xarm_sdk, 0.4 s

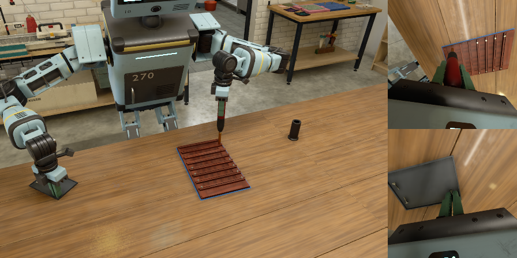R 436 -465 775, 0 1 -100, 75 67 1, 5. L 382 196 946, 0 0 -100, 87 -49 0, 30. Base. Camera 1350 -306 1604, -76 30 -57, 36 93 1
right.set_servo_cartesian([435.8, -464.5, 775.2, 179.7, -0.2, 131.8])
right.set_gripper_position(39)
left.set_servo_cartesian([382.1, 196.5, 946.0, -179.7, 0.0, 60.4])
left.set_gripper_position(235)
base.move(0.0, 0.0, 0.0)

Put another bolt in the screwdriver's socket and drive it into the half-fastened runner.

right.set_servo_cartesian([436.3, -464.3, 779.2, 179.7, -0.2, 131.8])
right.set_gripper_position(1)
left.set_servo_cartesian([382.1, 196.5, 942.4, -179.8, 0.1, 60.3])
left.set_gripper_position(2)
base.move(-0.1, 0.1, 0.0)
